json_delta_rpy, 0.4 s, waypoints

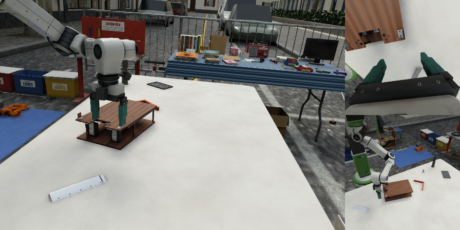R 751 -2 896, 0 0 -100, 96 -27 0, 94. Base. Camera 1040 -853 1266, -8 93 -36, 99 12 7

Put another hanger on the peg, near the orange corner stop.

{"arm": {"position": {"x": -42.8, "y": -83.5, "z": -11.2}, "rotation": {"roll": 0.1, "pitch": 0.0, "yaw": -0.6}}, "base": {"forward": 0.0, "left": 0.1, "turn_left": 0.0}}
